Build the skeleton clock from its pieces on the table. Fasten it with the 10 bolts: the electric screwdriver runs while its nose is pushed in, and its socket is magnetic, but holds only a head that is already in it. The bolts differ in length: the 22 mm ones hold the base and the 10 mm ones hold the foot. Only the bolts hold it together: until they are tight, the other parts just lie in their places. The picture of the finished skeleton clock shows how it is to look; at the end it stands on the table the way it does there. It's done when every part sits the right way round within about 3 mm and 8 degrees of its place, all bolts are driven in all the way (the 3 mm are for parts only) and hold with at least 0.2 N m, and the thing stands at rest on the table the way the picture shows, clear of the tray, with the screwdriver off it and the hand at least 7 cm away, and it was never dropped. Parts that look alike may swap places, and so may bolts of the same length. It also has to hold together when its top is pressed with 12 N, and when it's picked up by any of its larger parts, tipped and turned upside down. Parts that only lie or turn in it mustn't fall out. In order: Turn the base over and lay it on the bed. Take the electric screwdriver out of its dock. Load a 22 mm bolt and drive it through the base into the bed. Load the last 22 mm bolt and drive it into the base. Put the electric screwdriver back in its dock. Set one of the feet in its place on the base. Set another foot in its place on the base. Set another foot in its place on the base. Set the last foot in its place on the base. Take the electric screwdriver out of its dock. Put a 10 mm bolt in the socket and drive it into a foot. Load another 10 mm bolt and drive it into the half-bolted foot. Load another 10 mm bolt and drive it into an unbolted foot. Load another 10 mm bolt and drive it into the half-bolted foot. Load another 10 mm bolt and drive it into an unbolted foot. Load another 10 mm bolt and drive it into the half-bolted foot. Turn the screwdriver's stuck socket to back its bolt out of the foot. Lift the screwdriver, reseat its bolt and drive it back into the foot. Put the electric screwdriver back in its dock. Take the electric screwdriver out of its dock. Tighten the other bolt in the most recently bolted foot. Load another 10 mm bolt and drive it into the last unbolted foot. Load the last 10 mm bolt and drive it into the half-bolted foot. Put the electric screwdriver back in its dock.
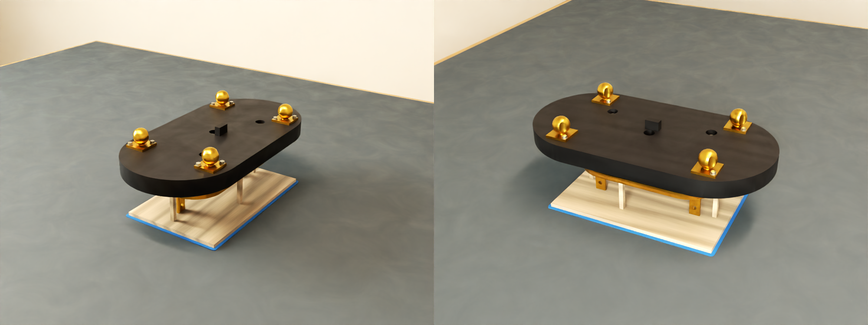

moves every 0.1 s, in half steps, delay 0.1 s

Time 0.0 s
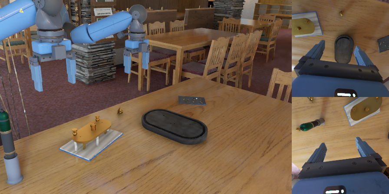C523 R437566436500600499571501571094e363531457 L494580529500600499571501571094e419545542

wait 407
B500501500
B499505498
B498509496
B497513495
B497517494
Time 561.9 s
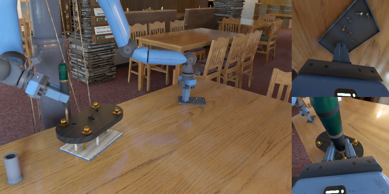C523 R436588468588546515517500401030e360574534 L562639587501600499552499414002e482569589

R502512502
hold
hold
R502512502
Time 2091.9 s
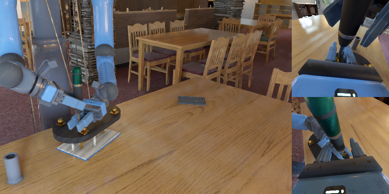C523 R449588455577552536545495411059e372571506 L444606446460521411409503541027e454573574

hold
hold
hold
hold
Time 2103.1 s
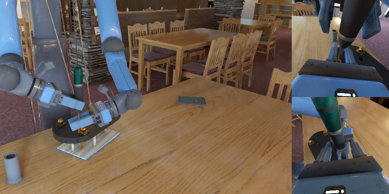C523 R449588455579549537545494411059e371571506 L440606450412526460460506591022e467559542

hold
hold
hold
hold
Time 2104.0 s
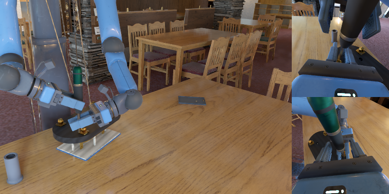C523 R449588455579549537545494411059e371571506 L440606450412526460460506591022e467559542

hold
hold
hold
hold
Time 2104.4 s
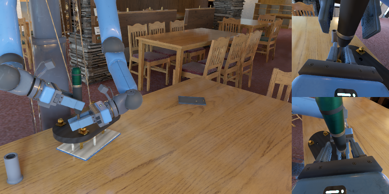C523 R449588455579549537545494411059e371571506 L440606450412526460460506591022e467559542

hold
hold
hold
hold
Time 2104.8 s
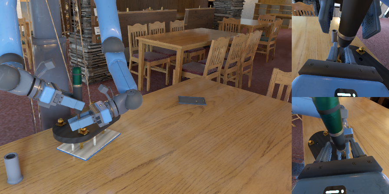C523 R449588455579549537545494411059e371571506 L440606450412526460460506591022e467559542

hold
hold
hold
hold
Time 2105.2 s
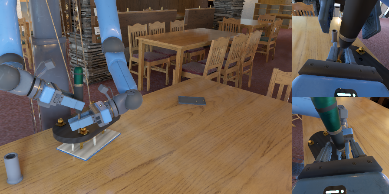C523 R449588455579549537545494411059e371571506 L440606450412525460460506591022e467559542

hold
hold
hold
hold
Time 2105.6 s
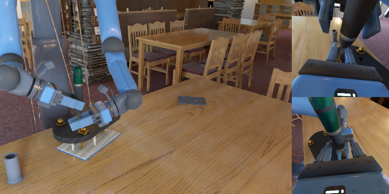C523 R449588455579549537545494411059e371571506 L440606450412526460460506591022e467559542

hold
hold
hold
hold
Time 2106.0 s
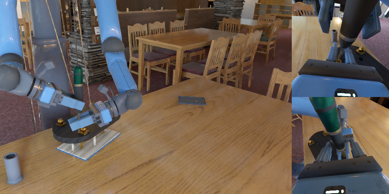C523 R449588455579549537545494411059e371571506 L440606450412526460460506591022e467559542

hold
hold
hold
hold
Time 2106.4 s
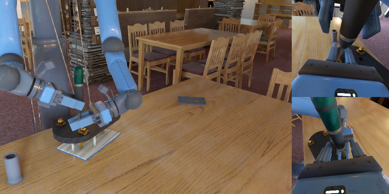C523 R449588455579549537545494411059e371571506 L440606450412525460460506591022e467559542

L498498500498500502500
L498498500498500502478
L500498500
hold
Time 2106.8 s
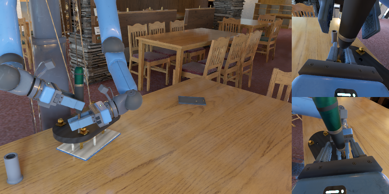C523 R449588455579549537545494411059e371571506 L440606450412524460460506591022e467559542

hold
hold
hold
hold
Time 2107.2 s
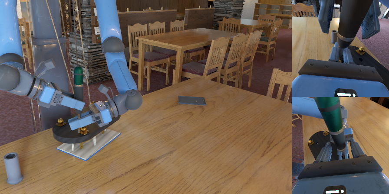C523 R449588455579549537545494411059e371571506 L440606450412524460460506591014e467559542

hold
hold
hold
L500500500500498500500
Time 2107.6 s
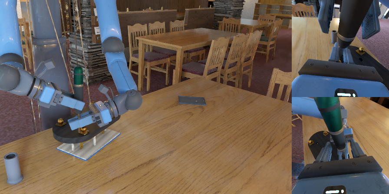C523 R449588455579549537545494411059e371571506 L440606450412524460460506591014e467559542

L502500500500492500500
L502500498500486500500
L502500498500484500500
L502500500500484500500
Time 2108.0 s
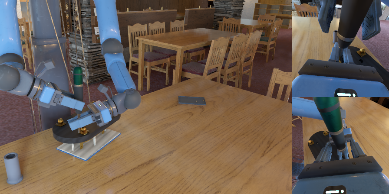C523 R449588455579549537545494411059e371571506 L440606449415524454454506588014e466562546

L502500500500484500500
L504500499500484500500
L504500499500484500500
L504500499502484500500
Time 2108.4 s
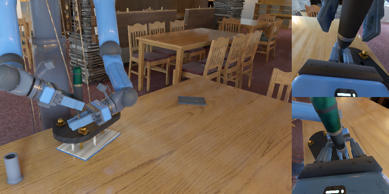C523 R449588455579549537545494411059e371571506 L440606449421523443443506582014e463565553

L504500499502484500500
L504500499502484502500
L504500499502484500500
L504500499502484500500
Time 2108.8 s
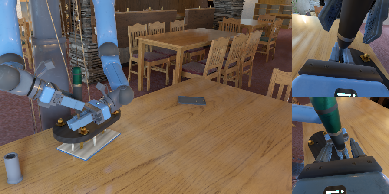C523 R449588455579549537545494411059e371571506 L441606448428523434433506574014e460568558

L504500501502484500500
L504500501500484500500
L504500501500484500500
L507500503502484500500
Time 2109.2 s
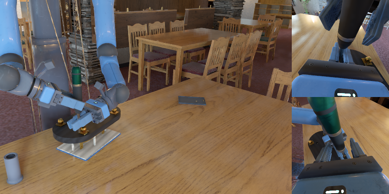C523 R449588455579549537545494411059e371571506 L441605447437523426425506566014e458570564

L507500503502486500500
L506502501502486502500
L506502501502484502500
L504502501500484500500
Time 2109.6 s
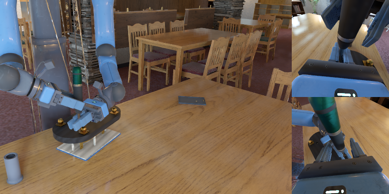C523 R448588455579548537545494411059e371571506 L442606446446523419418505557014e456572568

L505502503500484500500
L505504503502484500500
L504504501502484500500
L505504503502486502500
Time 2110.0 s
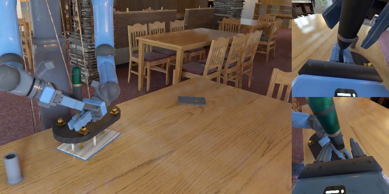C523 R449588455579549537545494411059e371571506 L443606446456523413411505546014e454573572

hold
L503504504
L501504504502500500500
hold
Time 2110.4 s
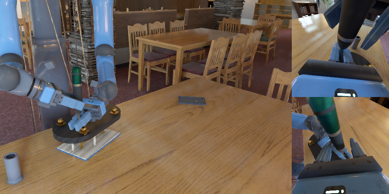C523 R449588455579549537545494411059e371571506 L444606446460523411409504542014e454573574

hold
hold
hold
hold
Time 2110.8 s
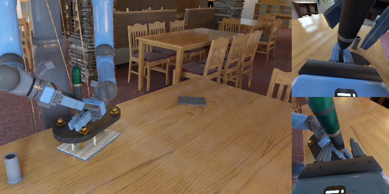C523 R449588455579549537545494411059e371571506 L444606446460523411409505542014e453573574

hold
hold
hold
hold
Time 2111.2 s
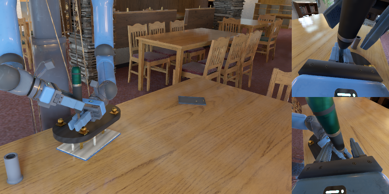C523 R449588455579549537545494411059e371571506 L444606446461523411409505541014e453573574

hold
hold
hold
hold
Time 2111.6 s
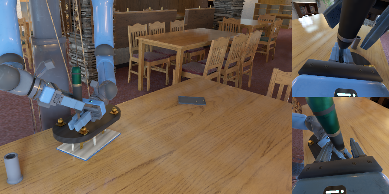C523 R449588455579549537545494411059e371571506 L444606446461523411409505541014e453573574

hold
hold
hold
hold
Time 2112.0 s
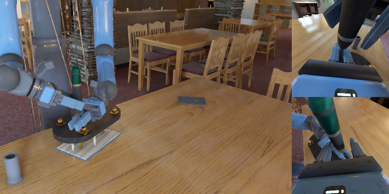C523 R448588455579549537545494411059e371571506 L444606446461523411409505541014e453573574

hold
hold
hold
hold
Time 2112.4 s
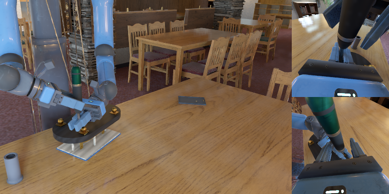C523 R449588455579549537545494411059e371571506 L444606446461523411409505541014e453573574

hold
hold
hold
hold
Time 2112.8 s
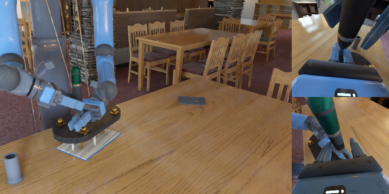C523 R449588455579549537545494411059e371571506 L443606446460523411409505542014e453573574

hold
hold
hold
hold
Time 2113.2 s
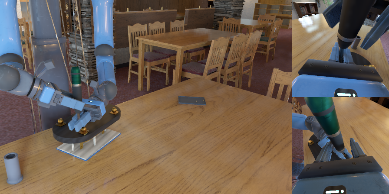C523 R449588455579549537545494411059e371571506 L443606446461523411409505541014e453573574

hold
hold
hold
hold
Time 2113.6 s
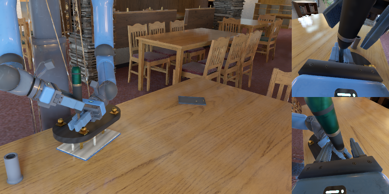C523 R449588455579548537545494411059e371571506 L443606446460523411409505542014e453573574

hold
hold
hold
hold
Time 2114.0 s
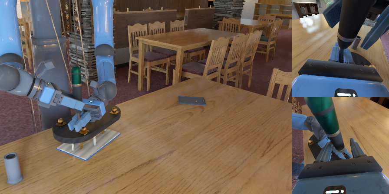C523 R449588455579549537545494411059e371571506 L443606446461523411409505541014e453573574

hold
hold
hold
hold
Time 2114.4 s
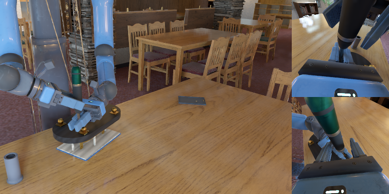C523 R449588455579549537545494411059e371571506 L443606446461523411409505541014e453573574

hold
hold
hold
hold
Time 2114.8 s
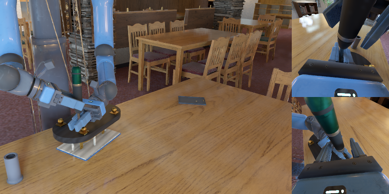C523 R449588455579549537545494411059e371571506 L443606446461523411409505541014e453573574

hold
hold
hold
hold
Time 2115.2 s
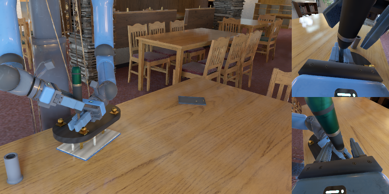C523 R449588455579548537545494411059e371571506 L443606446460524411409504542014e453573574

hold
R500498502
hold
hold
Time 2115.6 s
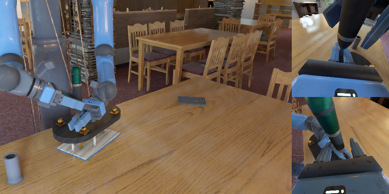C523 R449588455579549537545494411059e371571506 L443606446461523411409505541014e453573574

hold
hold
hold
hold
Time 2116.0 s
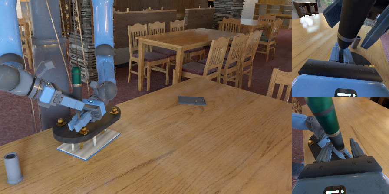C523 R449588455579549537545494411059e371571506 L443606446461523411409505541014e453573574

L503500506500500500515
L503500506500500500508
hold
hold
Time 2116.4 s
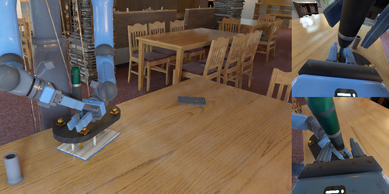C523 R449588455579548537545494411059e371571506 L444606446461523411409505541029e453573574

hold
hold
hold
hold
